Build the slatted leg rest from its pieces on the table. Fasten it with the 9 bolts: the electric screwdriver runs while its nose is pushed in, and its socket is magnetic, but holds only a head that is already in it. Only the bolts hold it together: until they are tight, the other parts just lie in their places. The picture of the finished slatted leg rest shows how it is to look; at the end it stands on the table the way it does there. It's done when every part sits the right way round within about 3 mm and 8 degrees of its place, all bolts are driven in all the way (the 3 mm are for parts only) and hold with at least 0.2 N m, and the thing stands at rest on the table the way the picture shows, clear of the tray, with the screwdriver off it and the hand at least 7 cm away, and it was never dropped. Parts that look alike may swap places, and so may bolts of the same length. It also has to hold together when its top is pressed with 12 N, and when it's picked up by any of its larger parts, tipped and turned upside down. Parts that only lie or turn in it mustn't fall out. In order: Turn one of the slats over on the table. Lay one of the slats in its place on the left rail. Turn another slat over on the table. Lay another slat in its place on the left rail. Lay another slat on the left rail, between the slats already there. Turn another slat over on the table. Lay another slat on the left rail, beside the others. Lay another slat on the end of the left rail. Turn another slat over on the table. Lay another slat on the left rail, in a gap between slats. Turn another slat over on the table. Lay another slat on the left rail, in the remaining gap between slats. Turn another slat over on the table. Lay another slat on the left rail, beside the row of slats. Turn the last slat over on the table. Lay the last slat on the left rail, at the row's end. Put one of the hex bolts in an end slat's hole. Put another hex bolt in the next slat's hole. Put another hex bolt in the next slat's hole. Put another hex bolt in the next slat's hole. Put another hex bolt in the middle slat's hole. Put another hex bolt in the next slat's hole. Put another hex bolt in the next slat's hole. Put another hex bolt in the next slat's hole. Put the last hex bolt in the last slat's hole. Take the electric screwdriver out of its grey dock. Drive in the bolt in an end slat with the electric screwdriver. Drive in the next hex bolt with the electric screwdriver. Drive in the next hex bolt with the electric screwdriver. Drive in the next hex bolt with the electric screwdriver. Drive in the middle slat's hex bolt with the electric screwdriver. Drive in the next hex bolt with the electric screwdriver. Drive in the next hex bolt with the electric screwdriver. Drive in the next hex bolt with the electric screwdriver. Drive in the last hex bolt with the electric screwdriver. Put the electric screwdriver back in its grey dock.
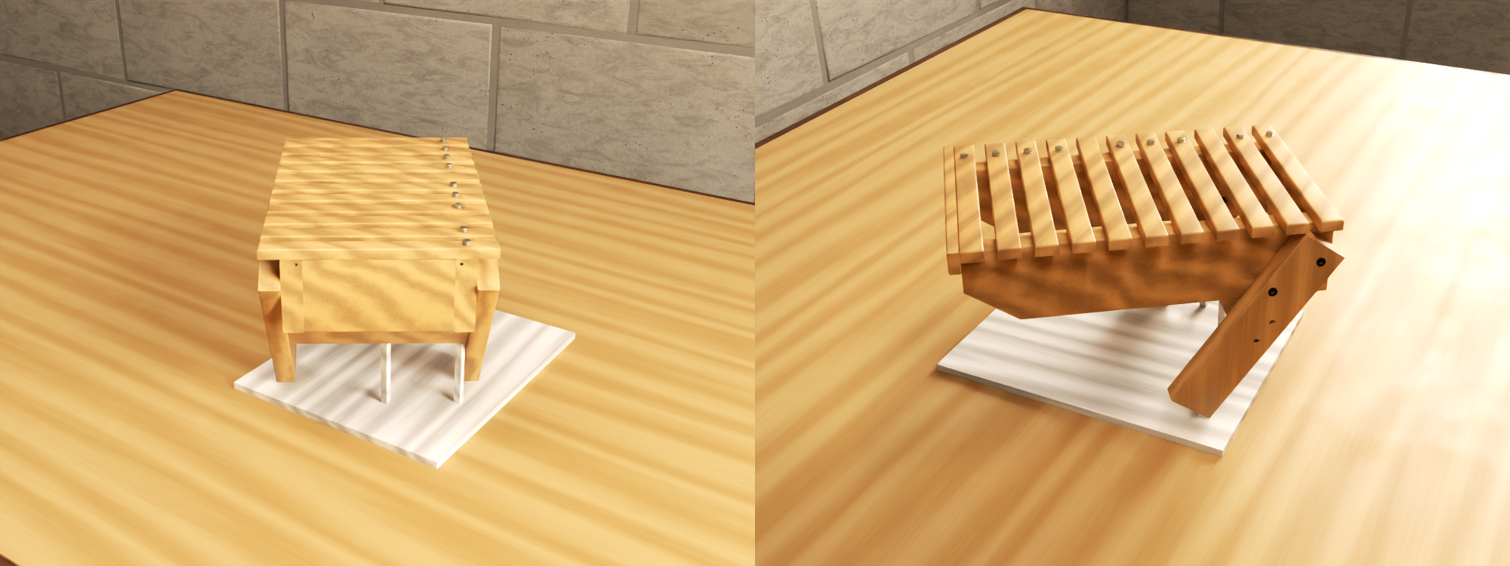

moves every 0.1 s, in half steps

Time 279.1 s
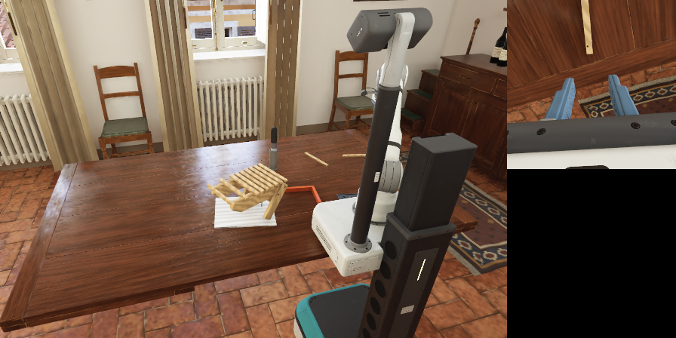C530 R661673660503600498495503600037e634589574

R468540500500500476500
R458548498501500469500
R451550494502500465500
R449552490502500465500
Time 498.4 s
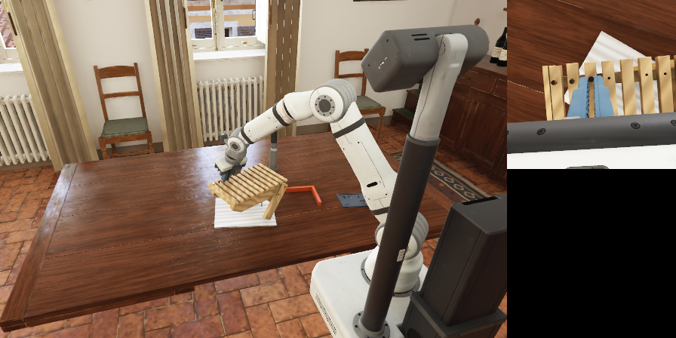C530 R472678530470589534577502564006e552574462

R500502500
R502502501
R502502501
hold
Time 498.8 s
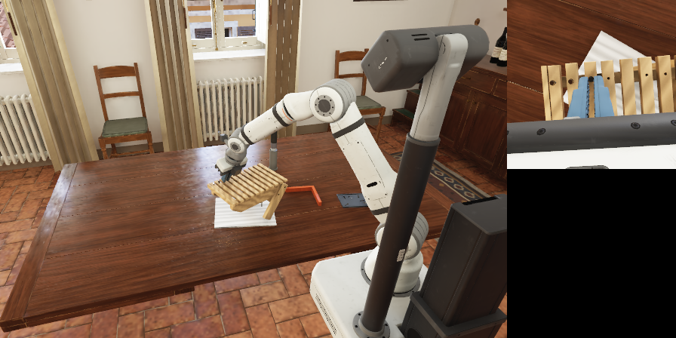C530 R472678530469589534577502564006e552575462

R500502500
hold
hold
hold
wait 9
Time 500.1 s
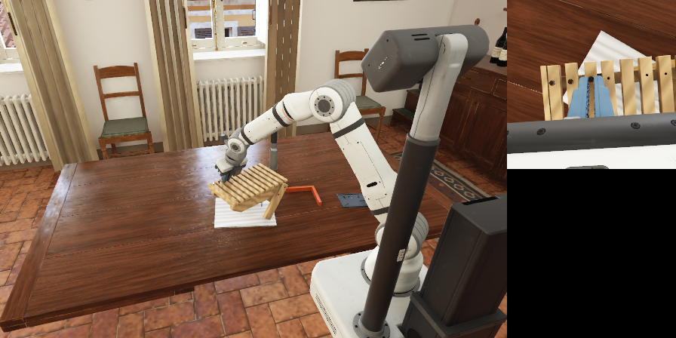C530 R472679530470589534577502564006e552575462

hold
hold
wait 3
R500502500
hold
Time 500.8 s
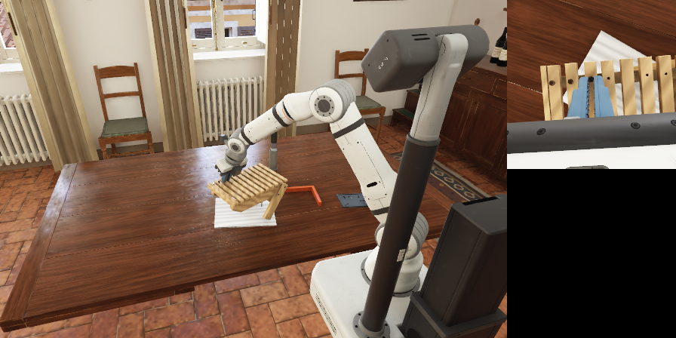C530 R472679530470589534577502564006e552575462

hold
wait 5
R500498500500500500514
R500498500500500500506
hold
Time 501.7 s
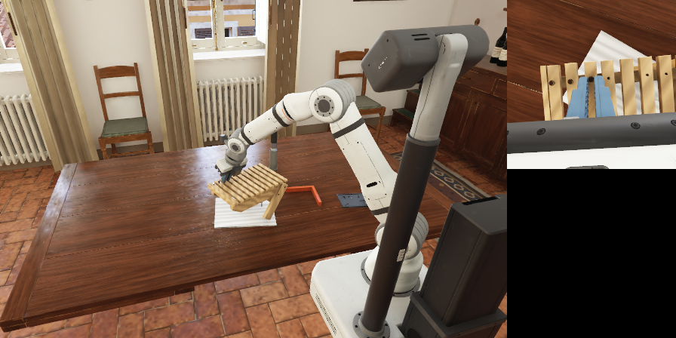C530 R472679530470589534577502564012e552575462

hold
hold
hold
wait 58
R498498499
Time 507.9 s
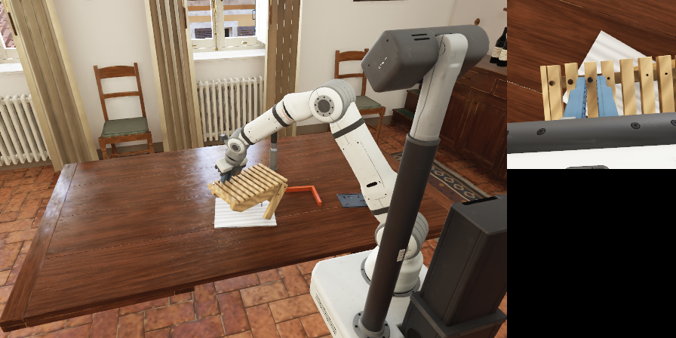C530 R472679530470589534577502564012e552575462

R498486499
R506474502498500499503
R530468516492498494500
R558472532486496488500
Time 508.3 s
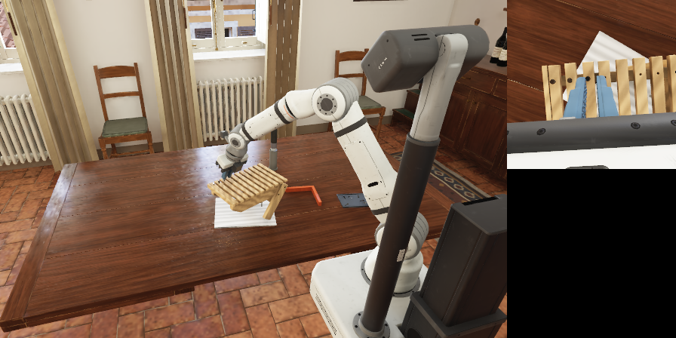C530 R474675531471590532576502565015e554573462

R581484545480494484495
R593494551477494480500
R598496554476494479500
R601494554476494479500
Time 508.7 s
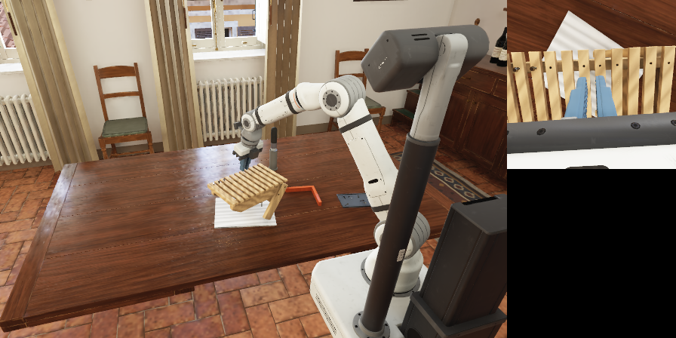C530 R493672542482597516574502568010e560574469

R603494551476492479500
R604496546477492477500
R607498538476494474500
R610500533476494474500
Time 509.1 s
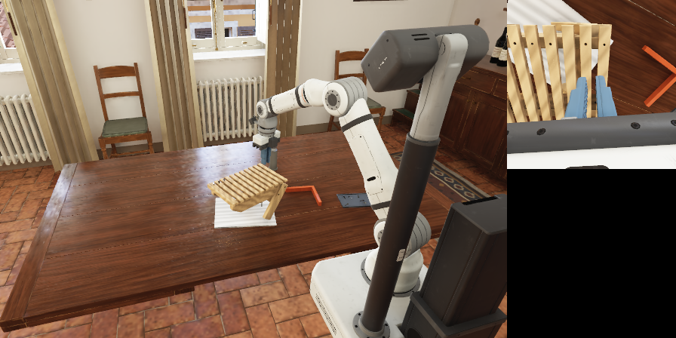C530 R515671551498600498570503571010e564578479

R611498532478494475500
R612498530478494475500
R613498526476492474500
R614500521476492474500
